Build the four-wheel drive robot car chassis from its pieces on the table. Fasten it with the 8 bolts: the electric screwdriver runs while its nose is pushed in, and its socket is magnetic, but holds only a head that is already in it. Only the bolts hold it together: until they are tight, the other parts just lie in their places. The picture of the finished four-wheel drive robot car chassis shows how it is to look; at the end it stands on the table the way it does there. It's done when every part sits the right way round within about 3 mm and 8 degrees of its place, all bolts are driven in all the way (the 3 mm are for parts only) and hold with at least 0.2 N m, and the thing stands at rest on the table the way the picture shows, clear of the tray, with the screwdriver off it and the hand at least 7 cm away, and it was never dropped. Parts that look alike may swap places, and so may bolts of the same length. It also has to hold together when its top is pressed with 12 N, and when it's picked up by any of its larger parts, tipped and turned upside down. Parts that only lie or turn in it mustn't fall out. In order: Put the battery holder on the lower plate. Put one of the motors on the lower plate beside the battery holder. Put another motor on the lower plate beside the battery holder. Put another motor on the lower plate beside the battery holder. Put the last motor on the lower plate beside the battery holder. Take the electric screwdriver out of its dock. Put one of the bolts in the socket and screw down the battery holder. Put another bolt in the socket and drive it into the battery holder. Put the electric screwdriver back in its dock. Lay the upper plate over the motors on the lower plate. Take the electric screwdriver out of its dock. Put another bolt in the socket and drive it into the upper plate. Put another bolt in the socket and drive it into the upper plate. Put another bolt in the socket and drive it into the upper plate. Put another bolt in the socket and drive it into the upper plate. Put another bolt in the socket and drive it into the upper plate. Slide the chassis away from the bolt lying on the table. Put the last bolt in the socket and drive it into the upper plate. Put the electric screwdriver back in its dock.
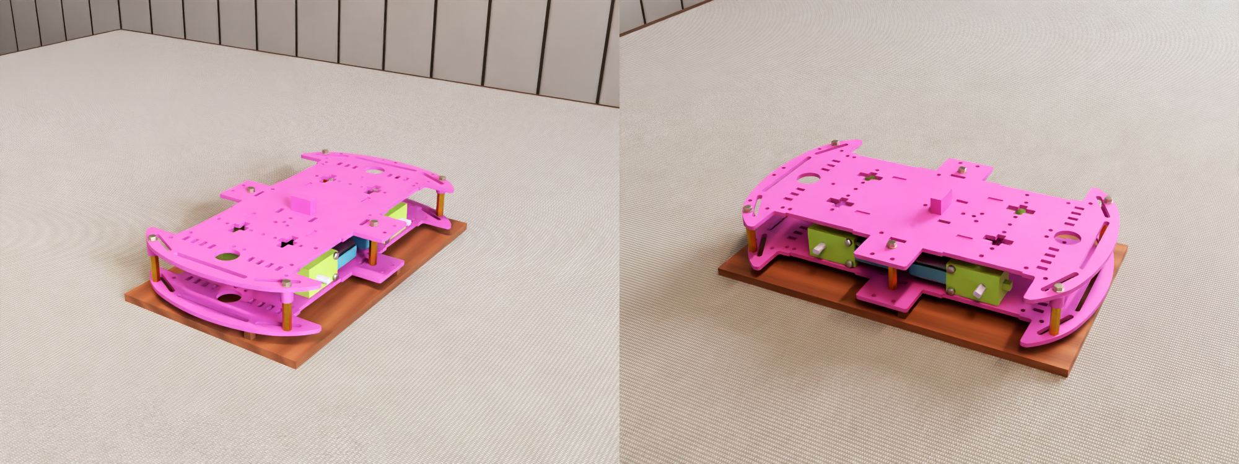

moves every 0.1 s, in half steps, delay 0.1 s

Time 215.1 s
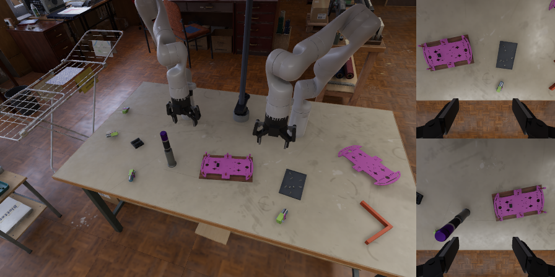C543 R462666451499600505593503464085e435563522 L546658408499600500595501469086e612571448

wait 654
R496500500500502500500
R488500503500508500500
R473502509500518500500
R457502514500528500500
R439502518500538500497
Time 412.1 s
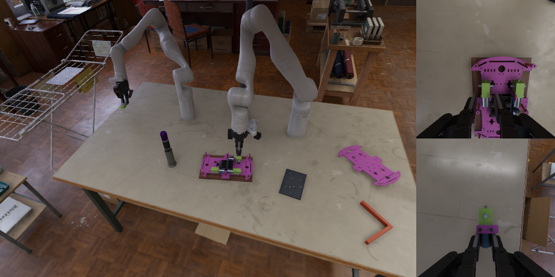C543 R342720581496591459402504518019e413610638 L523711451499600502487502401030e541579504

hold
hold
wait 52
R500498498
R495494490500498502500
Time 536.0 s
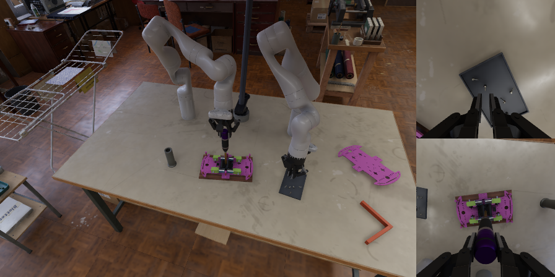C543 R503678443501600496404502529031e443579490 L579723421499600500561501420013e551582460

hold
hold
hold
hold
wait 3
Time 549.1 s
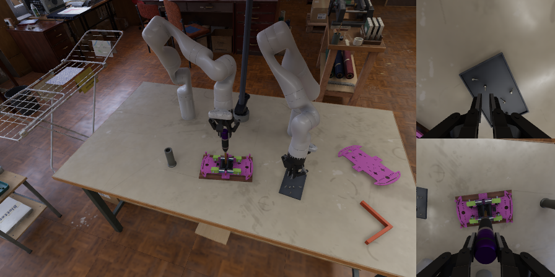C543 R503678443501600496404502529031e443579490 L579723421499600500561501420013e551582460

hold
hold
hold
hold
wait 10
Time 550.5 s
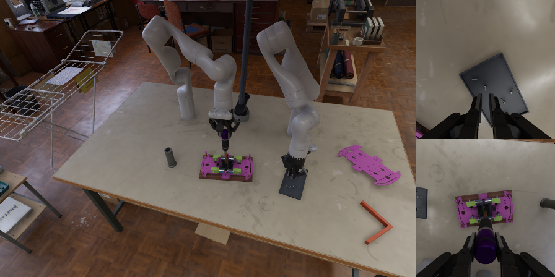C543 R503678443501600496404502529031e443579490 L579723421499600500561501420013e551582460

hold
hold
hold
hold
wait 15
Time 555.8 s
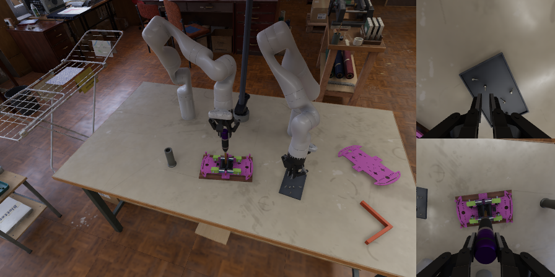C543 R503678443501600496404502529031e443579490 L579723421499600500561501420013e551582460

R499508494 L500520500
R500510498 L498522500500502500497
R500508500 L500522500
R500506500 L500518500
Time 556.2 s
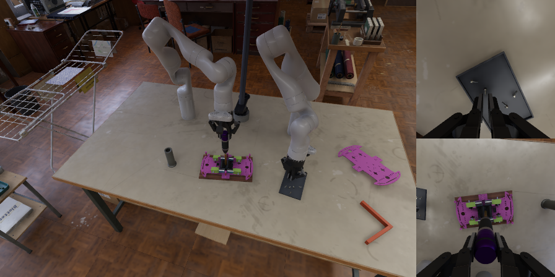C543 R503680442501600496404502529031e443580489 L578727421499600501560501420009e550584457

L500512500
L498506500
R500498500 L500504500
hold
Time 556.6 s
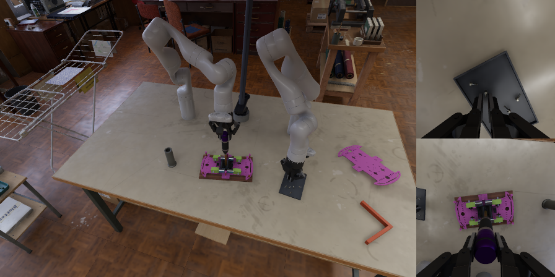C543 R502681442501600496404502529031e443580489 L578730421499600501560501420009e550585454

hold
L500504498500500500495
hold
hold
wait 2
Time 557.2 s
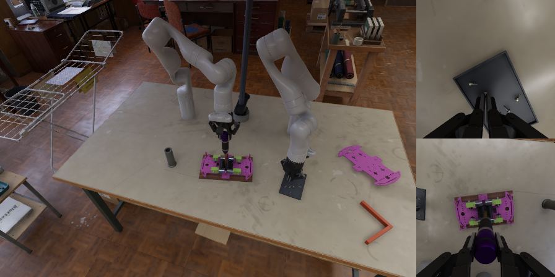C543 R502681442501600496404502529031e443580489 L578730420499600501560501420002e550585454

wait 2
L500494500
L500482500
L498470500
L498470500
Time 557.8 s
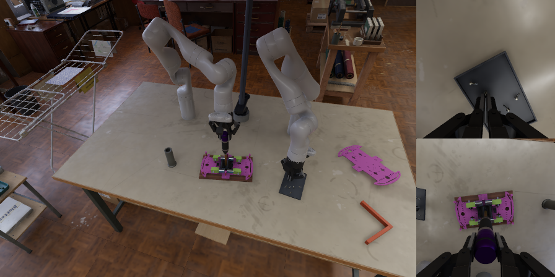C543 R502681442501600496404502529031e443580489 L579728421499600501560501420002e550584456

L500478500
hold
hold
hold
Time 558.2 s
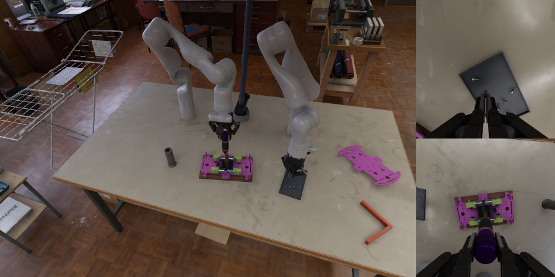C543 R503681442501600496404502529031e443580489 L578723421499600500560501420002e551582459

hold
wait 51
R500500500 L500492500
R500506500 L498480500500502500500
R500510500 L485472493500514502500
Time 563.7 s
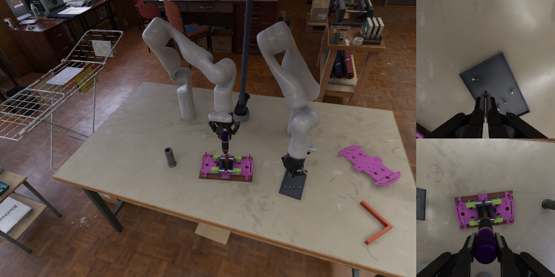C543 R503681442501600496404502529031e443580489 L578723421499600501560501420002e551582460

R500512500 L469474489503530506500
R498514500 L450476482503546510500
R498514500 L440478479503556514500
L430476476501562516500
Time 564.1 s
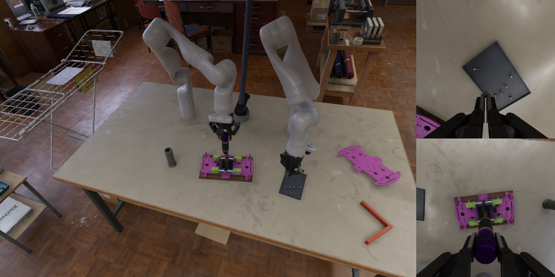C543 R503682442501600496404502529031e444580488 L573718418496600502543504410002e554578463

R498512500 L428476476500564518500
L424480483500566518500
R498512500 L426482485498566520500
L426484487496566520500e514502479
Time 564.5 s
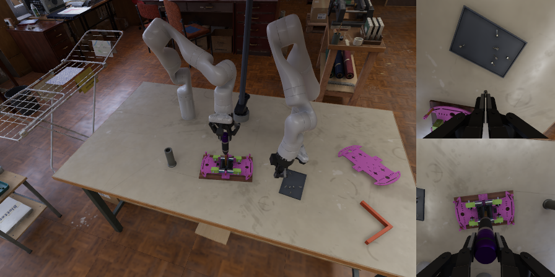C543 R503682442501600496404502529031e444580488 L558713413486599507497507400002e559577460

L428484486496564522500
R498512500 L425488491494562523500
L429492492492560525500
L428494499492560525500e523510464
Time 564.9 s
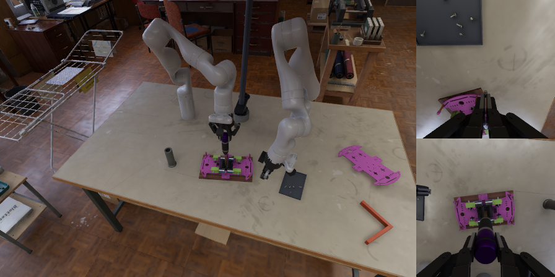C543 R503682442501600496404502529031e444580488 L543710409476596513451500413002e562577455

L431496496492558527500e540508452
R498512500 L432496500490558527500e553510445
L436500502488556527500e559514438
L432498504487556529500e560520436
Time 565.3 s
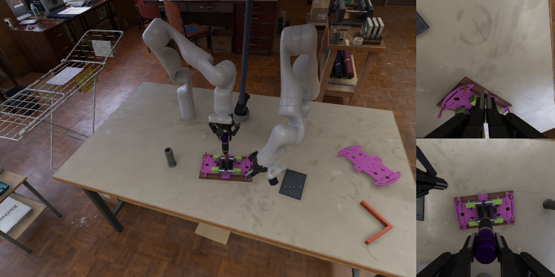C543 R503683442501600496404502529031e443580488 L528710407466592521420484443002e569580446

R500512500 L434500504487556531500e560530432
L434500504487554533500e560538428
L434500508485552534500e560546426
R498512500 L437498512485552535500
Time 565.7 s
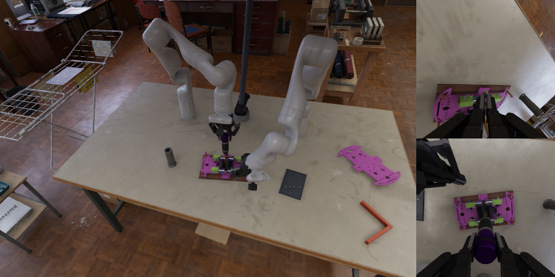C543 R503683442501600496404502529031e444580488 L512710408457586528410461482002e580585432

L441498513483550536500e533550443
L445500513483548536500
L447502515483546536500
L447502515483546538500
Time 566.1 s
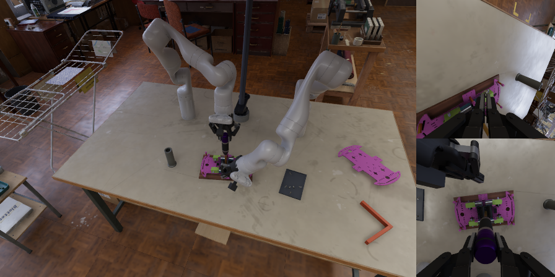C543 R503683442501600496404502529031e444580488 L498709410449578536423440520002e588595420

R498512502 L447500517481544538500
L449498519482544540500
L451496518482542542500
L455498518480540542500
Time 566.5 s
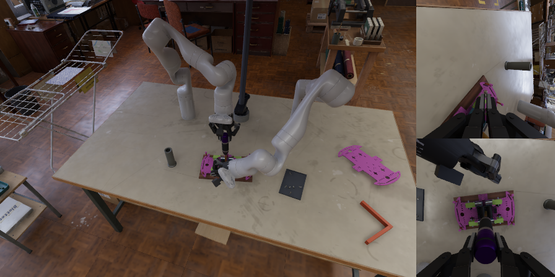C543 R503683442501600495404502529031e444580489 L486708414442568544453428551002e589607411

R500512498 L458496520480540542500
L460494520480538544500
L462494520480536546500
L464492521478534546500
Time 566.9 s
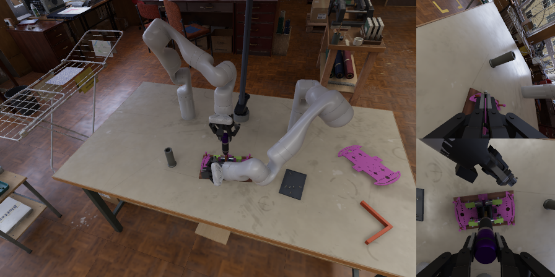C543 R503683442501600496404502529031e444581488 L476707418437557553494429570002e590622404

L464492523478534546500
L468492521480532548500
L472492521480532550500
R498508500 L474492522478528550500
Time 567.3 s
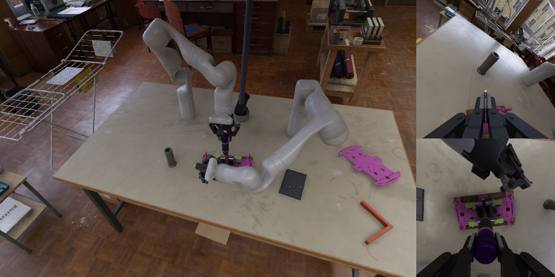C543 R503683442501600496404502529031e444581488 L469704423434544561535446577002e590637399

R498506500 L476492522478526550500e501594486
R498502500500498500500 L480494520480524548500e499604490
R500502500500494500500 L483494516482522546500
R500502502498492500500 L485492513486518541500
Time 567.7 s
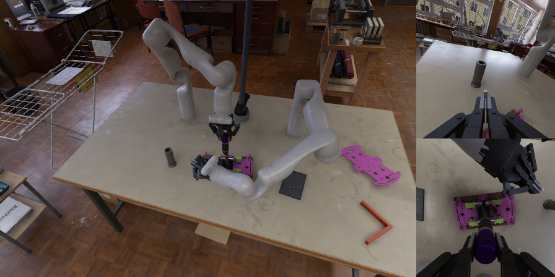C543 R503683442501600496404502529031e444580488 L464702428434531569564476573002e589656396

R498502502 L489496513491514529500e480534504
R498500500500498500500 L495498507495508516500
R498498498
R500494500
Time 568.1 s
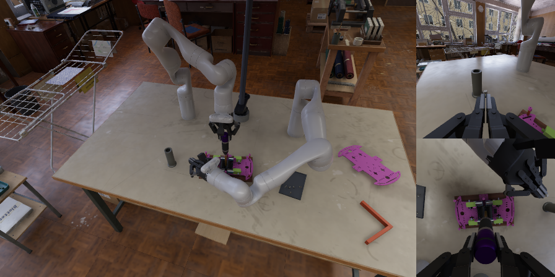C543 R503682442501600495403502525031e443580489 L462700431435522573575498567002e586664396

R500488502 L500500502500500500500
R500486500
L500500500
hold
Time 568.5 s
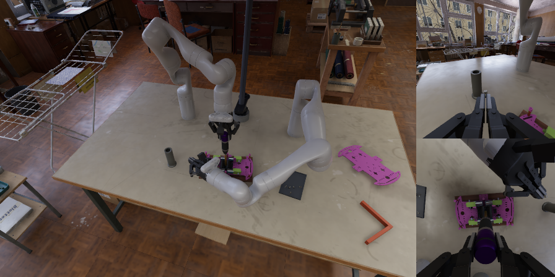C543 R502681442501600495403502525031e443580489 L462700431436521574575498566002e586665396

hold
hold
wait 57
R500492500
R500480500
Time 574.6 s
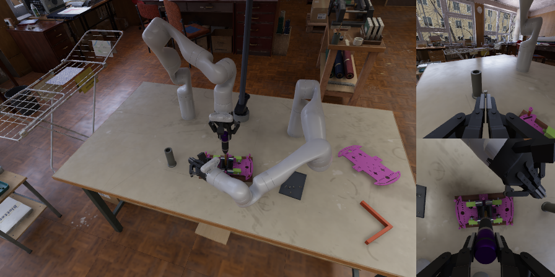C543 R502681442501600496403502525031e443580489 L462700431436521573575498566002e586665396

R500464500e497494508
R500452500
R494442499
R488432497
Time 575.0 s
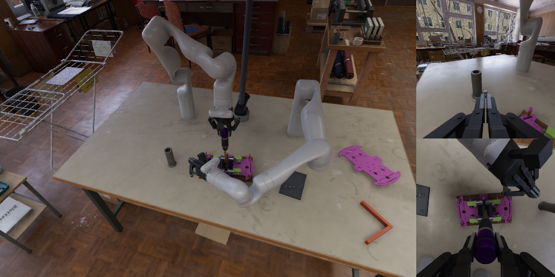C543 R502675442501600496403502525031e443579491 L462700431436521573575498566002e586665396

R475422494
R463414493e486486521
R451412490
R445416491
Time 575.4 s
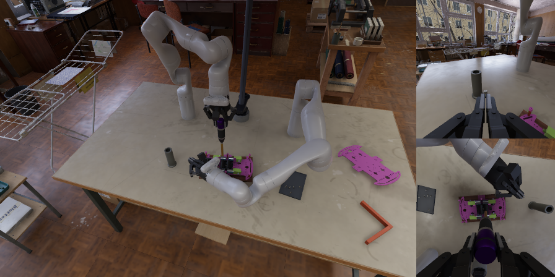C543 R498659441501600495403502525031e442575495 L462700431436521573575498566002e586665396

R431434488
R416454486
R402478483e453496518
R400492485
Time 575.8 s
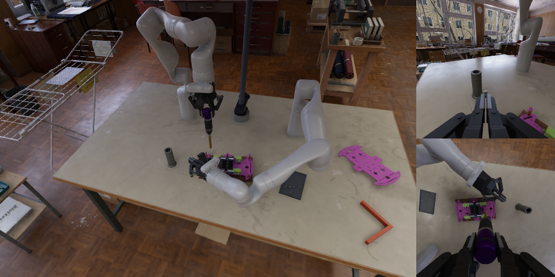C543 R483645438501600495403502525031e437573500 L462700431436521573575498566002e586665396

R408504486
R425510489
R451514492
R476518496
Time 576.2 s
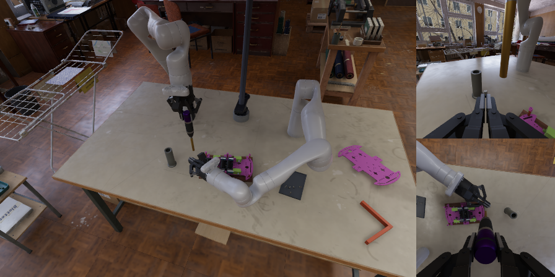C543 R465645436501600496403502525031e427573504 L462700431436521573575498566002e586665396

R494516499
hold
hold
R500498500
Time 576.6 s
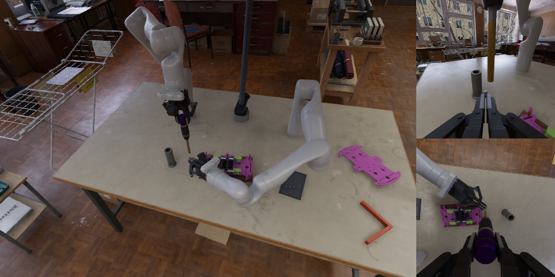C543 R461648435501600496403502525031e426573504 L462700431436521573575498566002e586665396

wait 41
R500500498
R497510490
R495518486
R495518490e489510489
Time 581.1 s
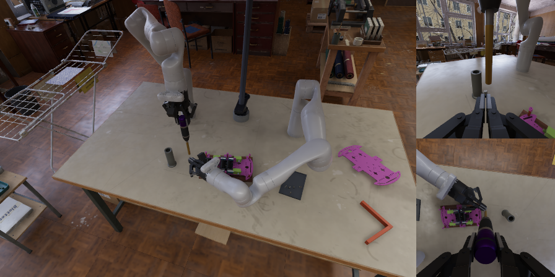C543 R461649434501600496403502525031e426573504 L462700431436521573575498566002e586665396

R500512496
R500512500
R500510500500496500500
R500504500500482500500
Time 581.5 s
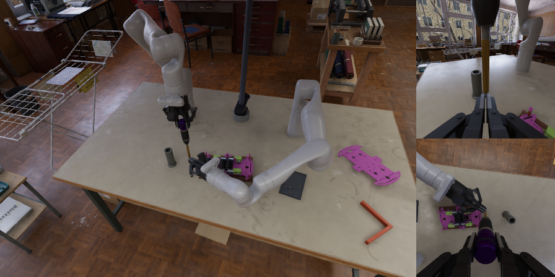C543 R461653433501600496403502525031e424575502 L462701431436521573575498566002e586665396

R500500500500468500500
R500500500500462500500
R500502498500462498500
R500502498500462500500
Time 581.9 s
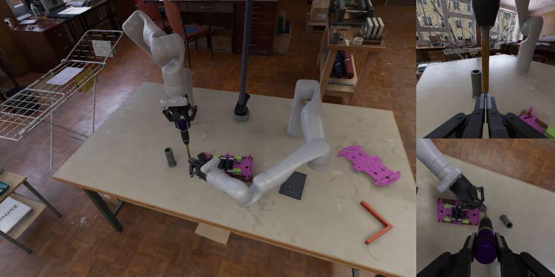C543 R461653433502600496400502502031e423575501 L462701431436521573575498566002e586665396

R502502498500462500500
R502500500500462500500e485510493 L500496500
R500500500500464498500
R500502500500464498500
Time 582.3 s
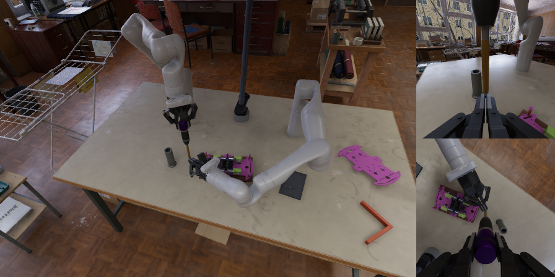C543 R461653432503600497403502475031e421577499 L462701431436522573575498566002e586665396

R502502500500462500500
R502502500500462500500
R502502500500462500500
R500502500500462498500
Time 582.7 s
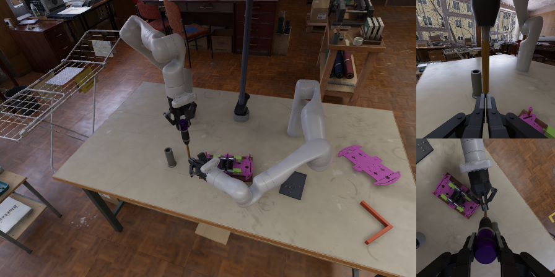C543 R462653432504600498414502449031e419579498 L462700431436522573575498566002e586665396

R500502500500462498500
R500502500500462498500e483512491
R502502500500462500500
R502502500500462500500
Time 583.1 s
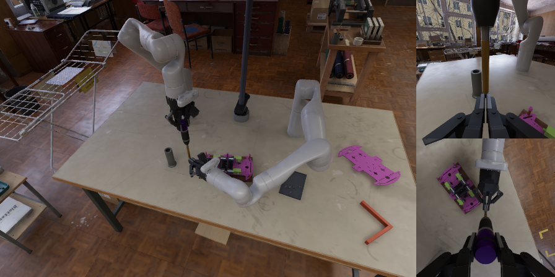C543 R462653432505600500431503427031e417581496 L462701431436522573575498566002e586665396

R500502500500470498500
R500502500500488498500
R502502500498504500500
R502502500498510500500
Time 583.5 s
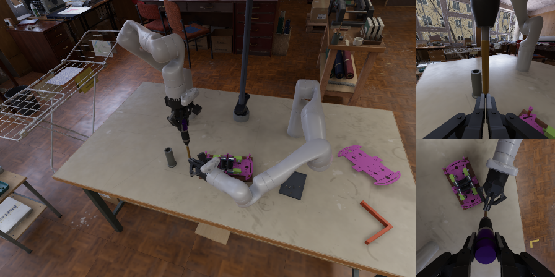C543 R462653432505600500444503417031e416582495 L462701431436522573575498566002e586665396

R500502500500510500500
R500502500500508498500
hold
hold
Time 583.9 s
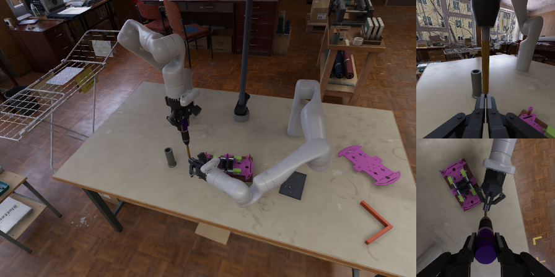C543 R462653432505600500439503421031e416581496 L462701431436522573575498566002e586665396

hold
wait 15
R500502500500506500500
R500502500500522500500
R500502500500534498500e503496506
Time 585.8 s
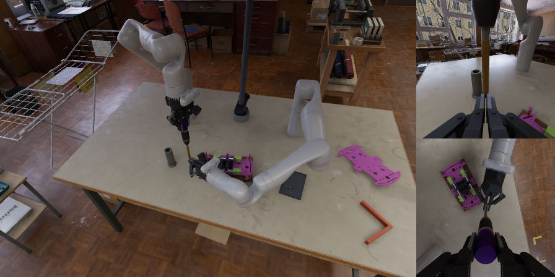C543 R462653432504600500438503422031e417581496 L462701431436522573575498566002e586665396

R500502500500538500500
R500500500500538500500
R500500500500538500500
R500500500498538500500
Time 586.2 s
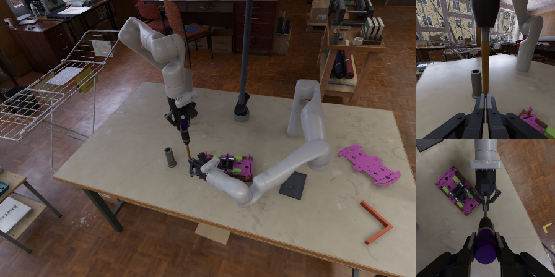C543 R462653432504600499420503440031e418580497 L462700431436522573575498566002e586665396

R502502500498538500500
R500502500500538500500e505496506
R500500498500538500500
R498500498500538498500
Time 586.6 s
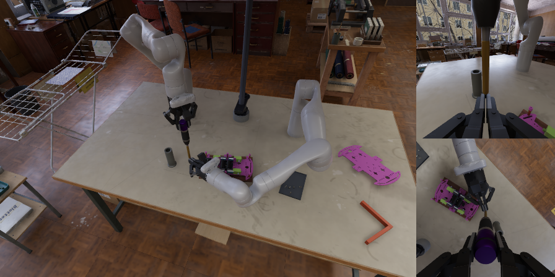C543 R461653432503600497407502465031e420578499 L462700431436522573575498566002e586665396

R500500498500538498500
R500500500500538500500
R502500500500538500500
R500498500498538500500
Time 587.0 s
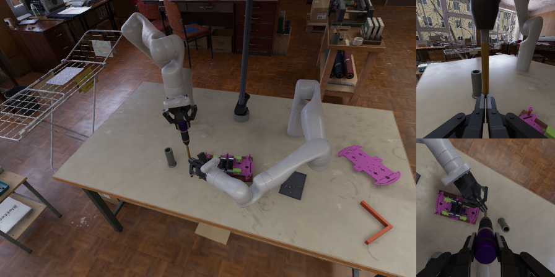C543 R461653432503600497400502492031e422577500 L462700431436522573575498566002e586664396

R500498500500538500500
R500498500500538500500
R500500500500538500500e503496506
R500500500498528500500
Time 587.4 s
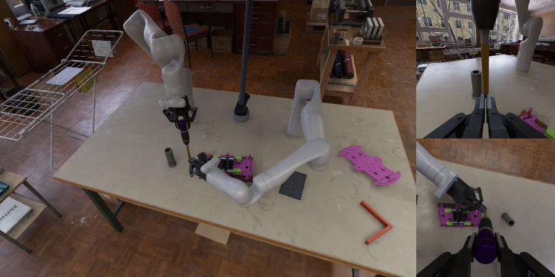C543 R461653433501600496402502520031e425575502 L462700431436521574575498566002e586665396

R500500500500508500500
R500498498500494498500
R500500500500488498500
R500500500500490500500
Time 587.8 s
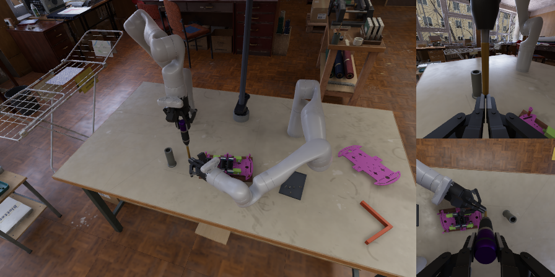C543 R461653433501600496404502530031e425575502 L462700431436521574575498566002e586665396

hold
hold
hold
hold
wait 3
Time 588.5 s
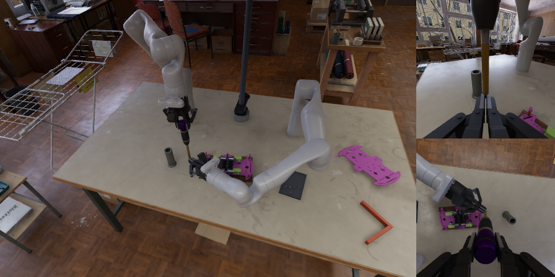C543 R461653433501600496403502525031e424575502 L462700431436521573575498566002e586665396

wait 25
L500500500500500500507
hold
hold
hold
hold
hold
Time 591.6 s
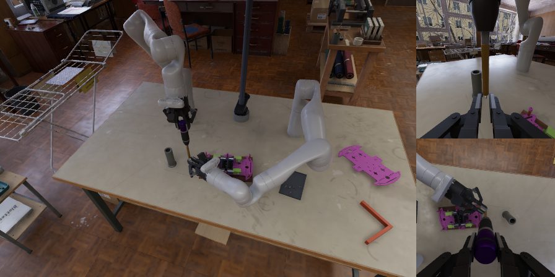C543 R461654433501600496403502525031e424575501 L462700431436521573575498566013e586665396

hold
R500494500 L504500496
R500490500 L509498491
R500486500 L516494480
R502488500 L522492474500500500504
